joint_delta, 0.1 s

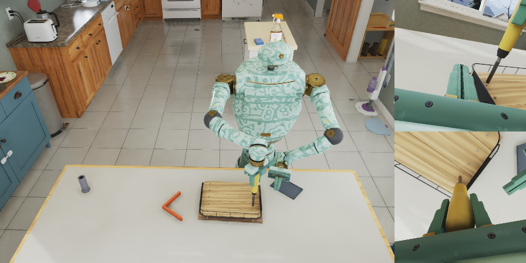R joints 93 16 -84 65 120 -111 40, 587 -96 213, 0 1 -100, -71 70 0, 34. L joints 75 15 -127 98 -2 -102 -23, 529 22 114, 96 -26 -5, -26 -97 0, 2. Torso joints 320. Base. Camera 1642 -247 1305, -79 -8 -60, -7 100 -4

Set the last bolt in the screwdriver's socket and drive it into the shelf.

R540495503493549460519466 L499500500499500501501501 B500500500
